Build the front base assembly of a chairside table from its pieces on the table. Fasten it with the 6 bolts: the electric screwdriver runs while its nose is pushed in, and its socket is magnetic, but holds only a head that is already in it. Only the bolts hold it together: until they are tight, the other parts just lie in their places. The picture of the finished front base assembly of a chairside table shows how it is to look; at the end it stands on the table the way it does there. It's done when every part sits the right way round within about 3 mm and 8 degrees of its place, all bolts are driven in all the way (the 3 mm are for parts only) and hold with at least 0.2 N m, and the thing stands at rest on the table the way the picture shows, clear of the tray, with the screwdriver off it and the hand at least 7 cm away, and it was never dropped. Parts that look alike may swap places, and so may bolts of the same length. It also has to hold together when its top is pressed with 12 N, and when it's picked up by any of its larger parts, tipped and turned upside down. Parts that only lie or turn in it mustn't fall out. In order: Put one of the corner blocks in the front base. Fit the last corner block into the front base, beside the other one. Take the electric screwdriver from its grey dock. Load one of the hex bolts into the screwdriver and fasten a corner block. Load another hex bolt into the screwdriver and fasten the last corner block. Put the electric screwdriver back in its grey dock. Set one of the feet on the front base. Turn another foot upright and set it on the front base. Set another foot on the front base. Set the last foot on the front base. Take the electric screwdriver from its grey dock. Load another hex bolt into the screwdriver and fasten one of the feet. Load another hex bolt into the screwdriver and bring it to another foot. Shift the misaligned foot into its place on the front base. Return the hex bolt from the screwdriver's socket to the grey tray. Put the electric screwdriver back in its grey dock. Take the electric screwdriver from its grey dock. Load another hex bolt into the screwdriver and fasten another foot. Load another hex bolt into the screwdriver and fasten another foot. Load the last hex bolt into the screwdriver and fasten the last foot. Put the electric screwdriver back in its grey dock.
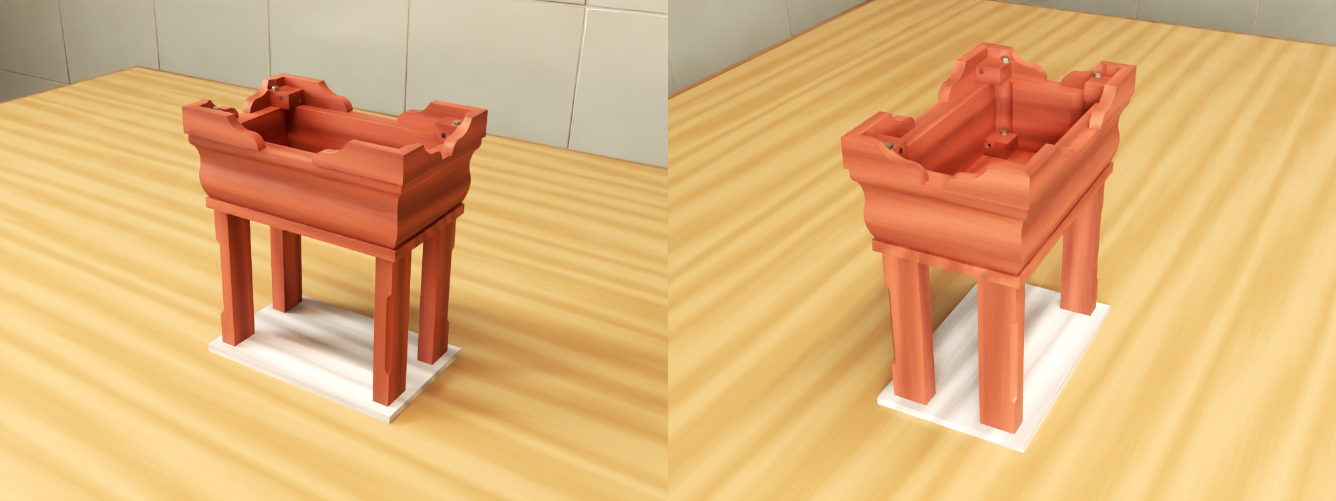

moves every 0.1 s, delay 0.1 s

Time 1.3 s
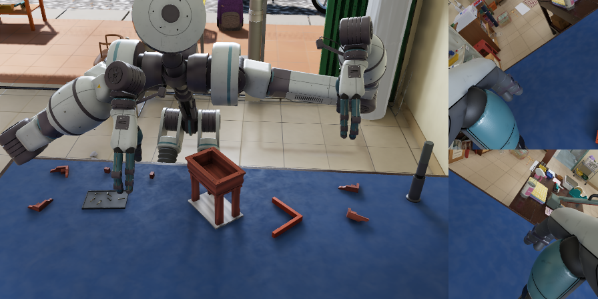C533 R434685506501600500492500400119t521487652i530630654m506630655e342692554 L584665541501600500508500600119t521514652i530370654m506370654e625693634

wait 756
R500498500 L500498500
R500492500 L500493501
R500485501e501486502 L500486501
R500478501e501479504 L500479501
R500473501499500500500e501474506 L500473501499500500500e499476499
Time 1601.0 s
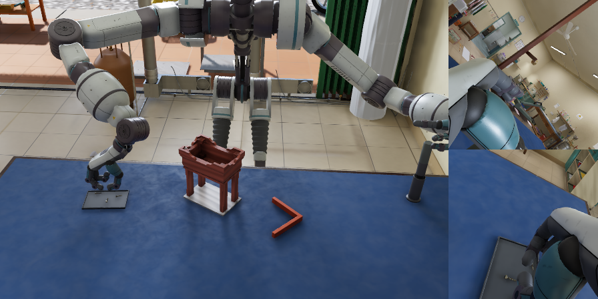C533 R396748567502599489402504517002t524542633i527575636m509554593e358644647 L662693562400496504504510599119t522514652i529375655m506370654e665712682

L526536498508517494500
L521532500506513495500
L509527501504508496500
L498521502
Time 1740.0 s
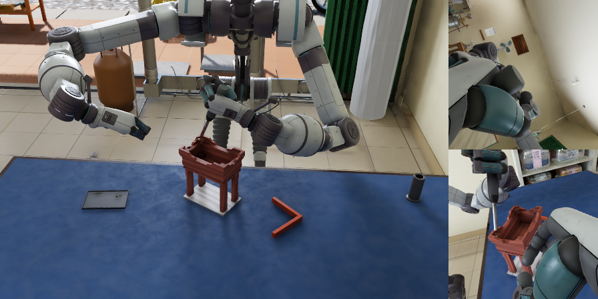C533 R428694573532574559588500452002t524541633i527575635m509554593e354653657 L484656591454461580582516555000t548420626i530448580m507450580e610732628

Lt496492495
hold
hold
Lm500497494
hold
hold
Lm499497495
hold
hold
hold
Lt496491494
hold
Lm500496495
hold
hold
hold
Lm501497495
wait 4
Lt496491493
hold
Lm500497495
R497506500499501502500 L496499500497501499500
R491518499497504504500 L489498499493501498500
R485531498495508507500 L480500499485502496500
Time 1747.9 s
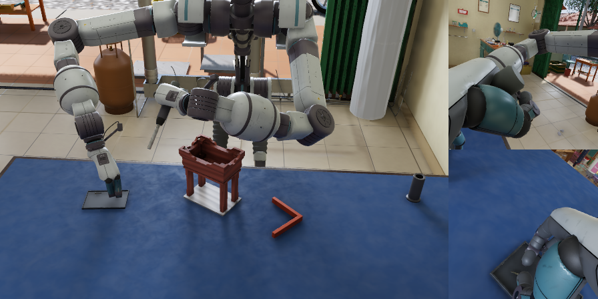C533 R404756570508600506537503407002t524541633i527575635m509554593e346656685 L455679594495567574593530479000t547420625i530448580m507450580e573698590

R500507500 Lt496492495m500496495
R500504499
R501502498
R502501496 Lm501497495
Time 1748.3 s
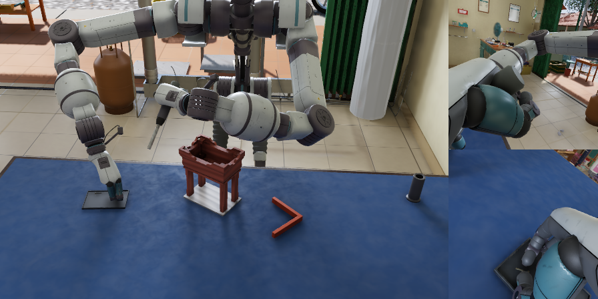C533 R403758570508599506538503407002t524541633i527575635m509554593e346657684 L455679594495567574593530479000t547420626i530448580m507450581e573698590

R502501495
R502501496
R501502498 Lm500497494
R500503500
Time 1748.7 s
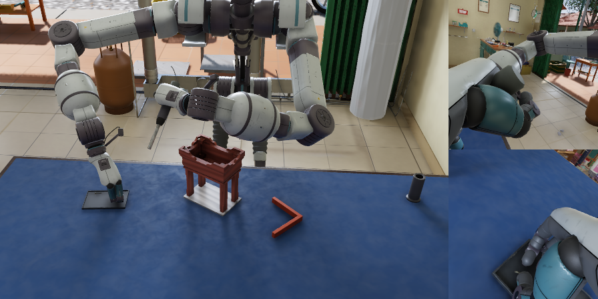C533 R404759568508599506538503407002t524541633i527575635m509554593e347657683 L455679594495567574593530479000t547420626i530448580m508450581e573698590

R500503501
R500503501
hold
Ri499500501
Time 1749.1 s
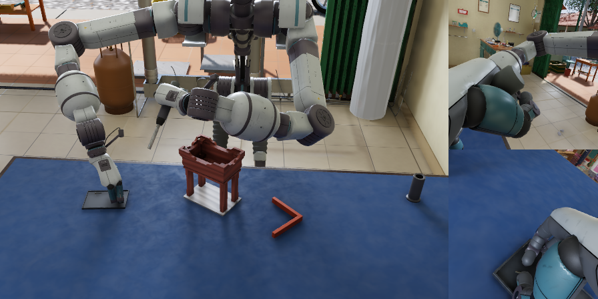C533 R404760568509599506538502407002t524541633i527574635m509554593e347658683 L455679595495567574593530479000t547420626i530448580m508450581e573698590

Rt500501501
Rt500502500i500499500
Rt501505498i501496498m500500497
Rt501509496i502492496m500499496
Rt501508496m500500496
Rt500506498i500495499m500500496
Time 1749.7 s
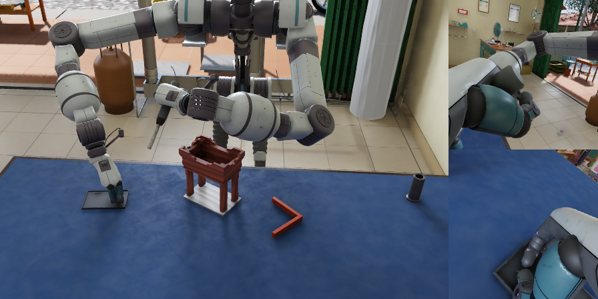C533 R404760568508599506538502407000t525548630i528569632m509554589e347658683 L455679594495567574593530479000t547420626i530448580m508450581e573699590

Ri500497500m500500496 L500499500
Rt500504500i500496500m500500496
Ri501496499m500500496
Rt501505498i501495498m500500496 Lm499497494
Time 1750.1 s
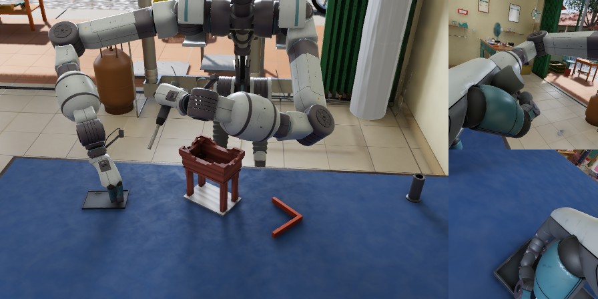C533 R404760568508599506538502407000t525550631i528567633m509554584e347658683 L455679594495567574593530479000t547420626i530448580m508450581e573698590

Rt501507497i501494497m500500496 Li502495490
Rm500501497
Rm500501498
Rm500501499
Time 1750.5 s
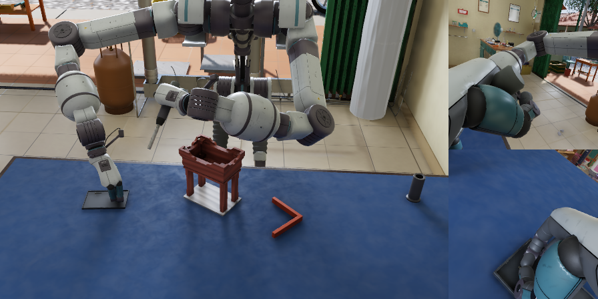C533 R404760568508599506538502407000t525550631i528567633m509555580e347658683 L455679594495567574593530479000t547420626i530448580m507450580e573698590

Ri501493497m500501499 Li501495490
R500499500 Lm500497495
R500496499e500496499
R500494499t501507497 Lt497491494
R501491499
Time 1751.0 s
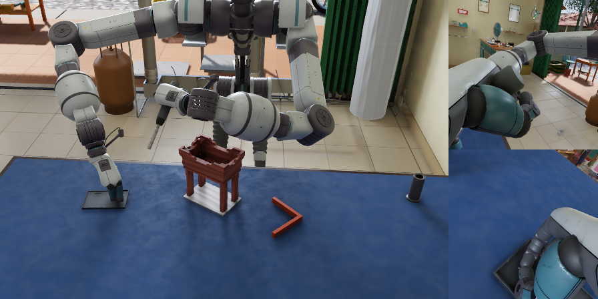C533 R404758568508599506538502407000t525550632i528567634m509556579e347656683 L454679594495567574593530479000t548420626i530448580m507450581e573698590

R501492502t501508496i502493496
R500490501 Lm501497495
R500489500
R501487500i501492496
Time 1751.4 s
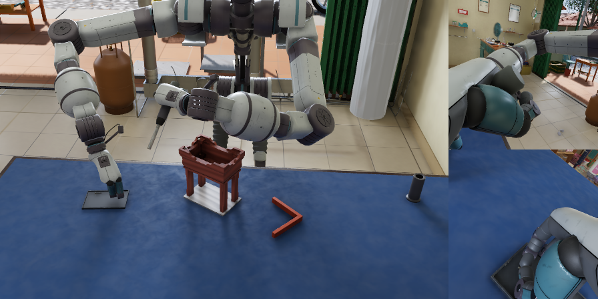C533 R404755568508599506538502407000t525551632i529567634m509556579e346655684 L454679594495567574593530479000t548420626i530448580m508450581e573698590

R501490500i500492496
Rt501508496
Lm500497494
hold
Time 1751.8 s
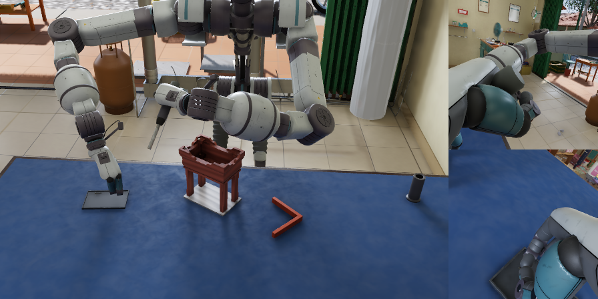C533 R405752568508599506538502407000t524550632i528566634m509556579e346655684 L454679594495567574593530479000t548420626i530448580m508450581e573698590

hold
Lt496492494
Lm499497494
hold
hold
hold
hold
hold
Li501495490
Lm500496495
hold
hold
hold
Rt502508496
Lm501497494
hold
hold
hold
Lm500497494
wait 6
R499499500500499501500 Lm499497494
R498498500500495501500 Lt495492494
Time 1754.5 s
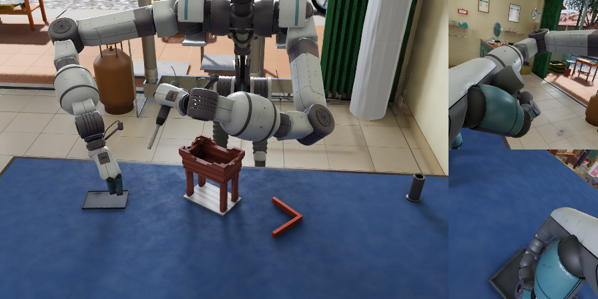C533 R405752568508599506538503407000t524550632i528566634m509556579e346655684 L454679594495567574593530479000t548420626i530448580m508450581e573698590

R496496500501491501500i502492495
R496498501502488502500
R496500501502486502500
R497501501502486502500 Li501495490
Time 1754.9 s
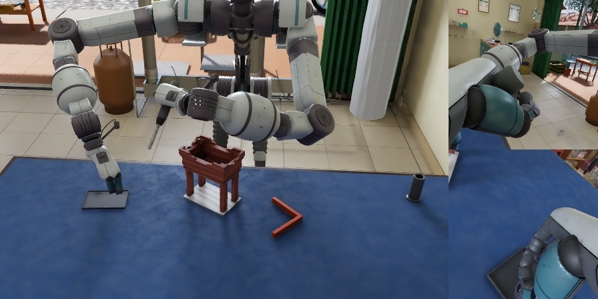C533 R403751568505600508550505413000t525551632i529566634m509556579e347655683 L454679594495567574593530479000t547420626i530448580m507450580e573698590

R497500500502486501500
R498501500502486501500 Lt496492494m500496495
R497502500502485501500
R497502500501485501500e502501488
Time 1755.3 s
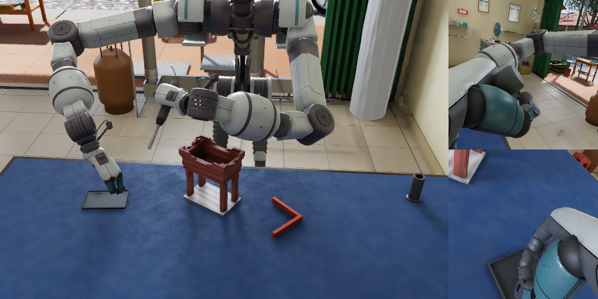C533 R402752569501599511566508425000t525551632i529566634m509556579e348657679 L454679594495567574593530479000t547420626i530448580m507450581e573698590

R498501500501486500500
R497501500501486500500 Lm501497495
R497500500501486500500
R497502501501486499500
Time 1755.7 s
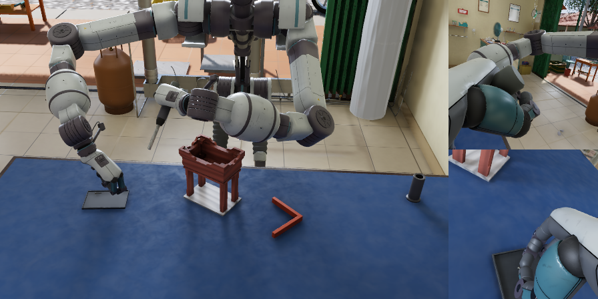C533 R400752569498599512580509440000t525551632i529566634m509556579e348657675 L454679594495567574593530479000t547420626i530448580m508450581e573699590

R497502501501485499500 Lm500497494
R497502500500485499500
R497502501500486499500
R497502502500486498500
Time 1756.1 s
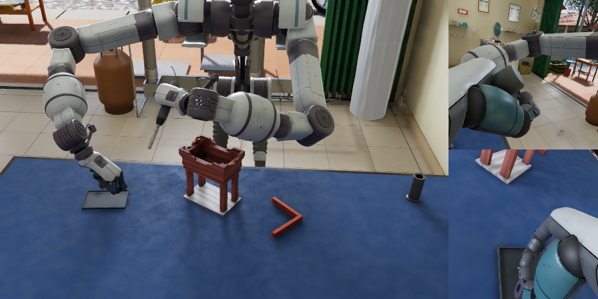C533 R399753569497599511591508458000t525551632i529566634m509556579e350660671 L454679594495567574593530479000t547420626i530448580m508450581e573699590

R497502501500486498500
R497503500500486498500
R497504500500487498500
R497507500500489498500
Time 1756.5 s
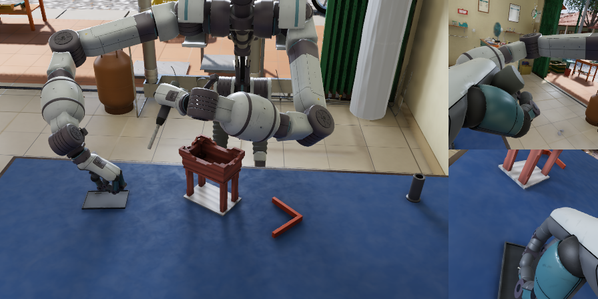C533 R398754569497599510597505477000t525551632i529566634m509556579e351662668 L454679595495567574593530479000t547420626i530448580m508450581e573699590

R498509501500493498500
R499510501500497499500
R499507500t501505498i500495497e502500496
Rt500501499i500499499
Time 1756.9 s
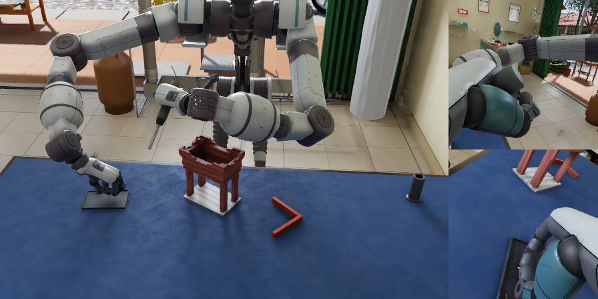C533 R397758570499600509599502486000t525551632i529566634m509556579e352664666 L454679594495567574593530479000t547420626i530448580m508450581e573699590

R500500500t500499500i500501500
R501501501 Lm499497494
Rt500498500i500501500
Ri500502500
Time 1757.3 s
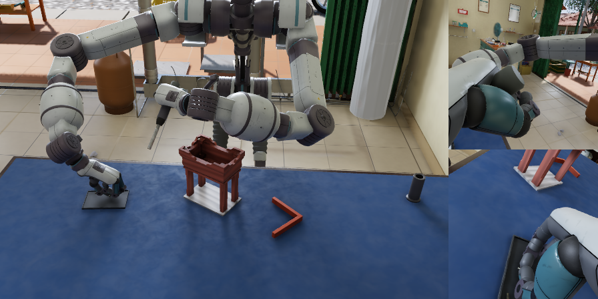C533 R397758569499600509599503486000t525550632i528567634m509556579e353664665 L455679594495567574593530479000t547420626i530448580m507450580e573699590

Rt500495500i499505500m500499506
Rt500494501i499506501m500498509
Rm500498509 Lm500497495
Ri499502501m500500507
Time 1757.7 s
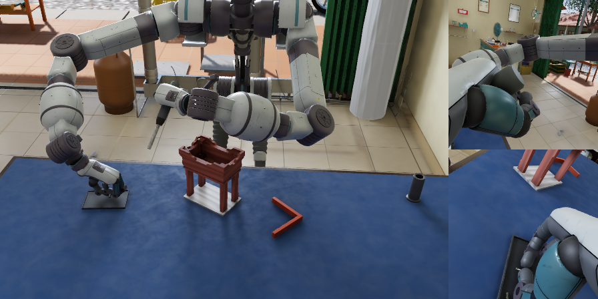C533 R397758569499600509599503485000t524544633i528572635m509554586e353664665 L454679594495567574593530479000t547420626i530448580m507450580e573698590

Rm500501505
hold
R500498500m500500502 Lm501497495
R500492500
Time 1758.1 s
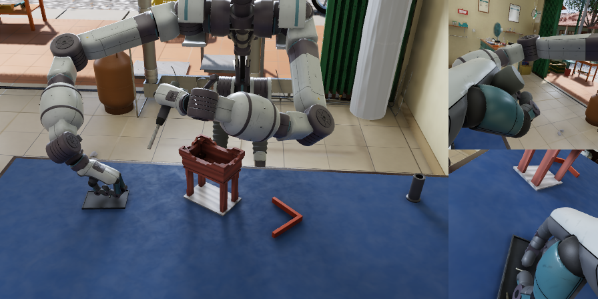C533 R397758569499600509599503485001t524543633i527573635m509555592e352663665 L454679594495567574593530479000t547420626i530448580m507450580e573698590

R500486500
R500481500
R501479501t500499500i500501500
R501481500
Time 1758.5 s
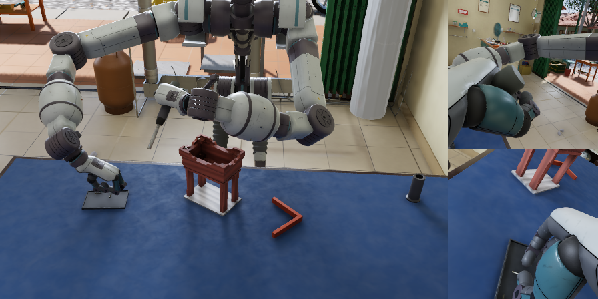C533 R397752569499600509599503485001t524543633i527573635m509554592e352661667 L454679594495567574593530479000t547420626i530448580m508450581e573698590

R500485500i500501500 Lt497492493m500497495
R500492500
R500497500
hold
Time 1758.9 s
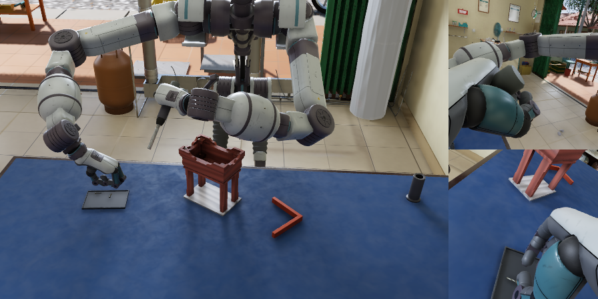C533 R397747569499600509599503485002t524542633i527574635m509554592e351660668 L454679594495567574593530479000t548420625i530448580m508450581e573699590

hold
Lt496492495m499497494
hold
hold
hold
hold
Lm500497495
hold
hold
hold
hold
hold
Lm501497495
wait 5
Lm500497495
hold
hold
hold
Lt496492495
Lm499497494
hold
hold
hold
hold
Lm500497495
hold
hold
Lt496492494
Li502495490
hold
Lm501497495
hold
Li501495490
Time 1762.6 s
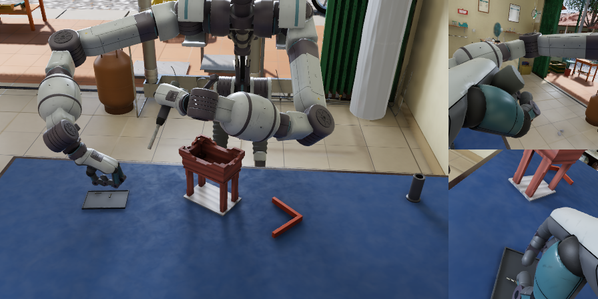C533 R397747569499600509599503485002t524542633i527574635m509554592e351660668 L454679594495567574593530479000t548420626i530448580m508450581e573698590

hold
hold
hold
Lt496491494m500497494
hold
Lm499497494
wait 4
Lm500497495
hold
R500497500504505503500
R500494500509512506500 Lt496491493i501495490
R501494499512519509500e501492493
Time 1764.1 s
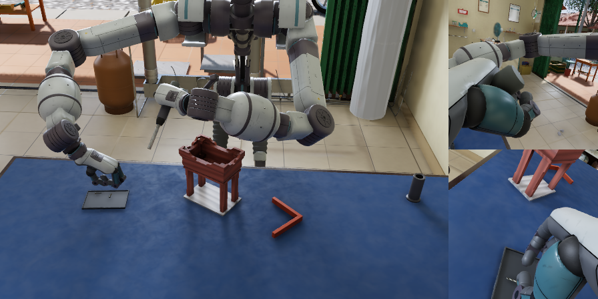C533 R397747570497599513598506481002t524542633i527574635m509554592e351660667 L454679594495567574593530479000t548420626i530448580m507450581e573698590

R501497499514523511500
R501499499514526512500
R501500500514527512500
R501500499512528512500
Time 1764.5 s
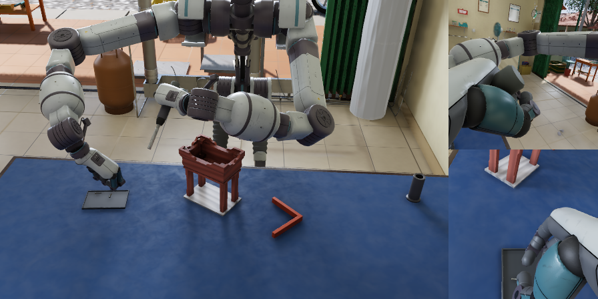C533 R397746570491593535585526453002t524542633i527574635m509554593e352657664 L455679594495567574593530479000t548420626i530448580m507450581e573699590

R500501499511528512500e501493494
R500501500510528512500
R499500500508528512500
R499500501507529513500
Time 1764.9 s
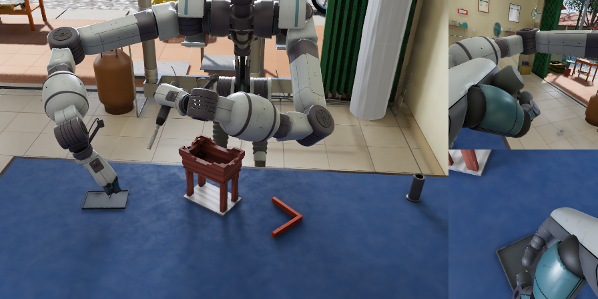C533 R397745571494585553555547431002t524542633i527574635m509554593e352655661 L454679594495567574593530479000t548420626i530448580m507450581e573699590

R499500501506529513500
R500500500505530512500
R499501501503530512500e500494500 Lm501497495
R499501502502530512500
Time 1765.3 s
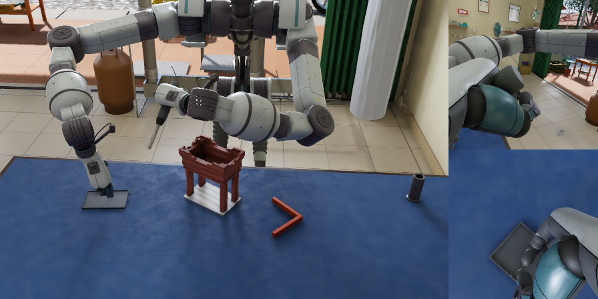C533 R397745571504579561514560421002t524542633i527574635m509554593e352654661 L454679594495567574593530479000t548420626i530448580m507450581e573699590

R498500502501529513500
R498502503500529513500
R498501502498530512500
R499500502497530512500e499496502 Lm500497495
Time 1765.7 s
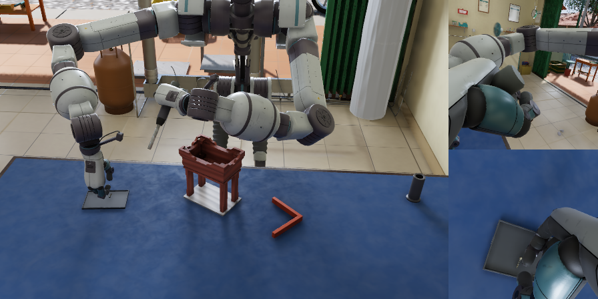C533 R397746572516580557471559425002t524542633i527574635m509554593e352653662 L454679594495567574593530479000t548420626i530448580m508450581e573698590

R500500503496530513500
R500499503495529513500
R500500503494529512500 Lt496492494
R500500503493529512500 Lm499497494
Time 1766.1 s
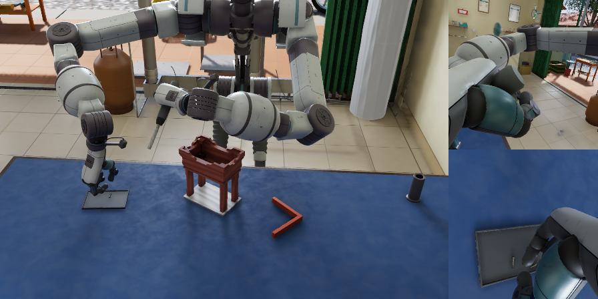C533 R397746573524587544433547443002t524542633i527574635m509554593e352652663 L455679594495567574593530479000t548420626i530448580m508450581e573698590

R501501504492528513500e501500496
R502501504490528513500
R502501504489527513500
R502501504488527512500
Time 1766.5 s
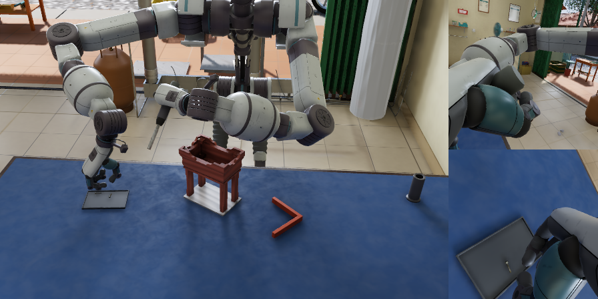C533 R397747573522595522408528471002t524542633i527574635m509554593e352653662 L454679594495567574593530479000t548420626i530448580m507450580e573698590

R503502504487527512500
R503503504486526512500 Lm500497495
R503504504486525512500e507508486
R503509503489518509500
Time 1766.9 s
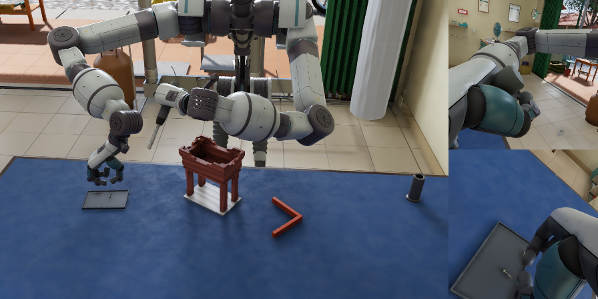C533 R397748574510600498401510504002t524542633i527574635m509554593e354656659 L454679594495567574593530479000t548420626i530448580m507450580e573698590

R503514502495509505500
R501512501499503502500
R500505500
hold
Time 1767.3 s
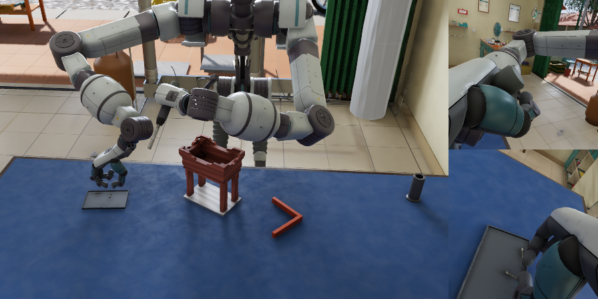C533 R397752574502599489401504517002t524542633i527574635m509554593e355659656 L454679594495567574593530479000t548420626i530448580m507450581e573698590

Lm501497495
hold
hold
hold
Lt496492493i500495490
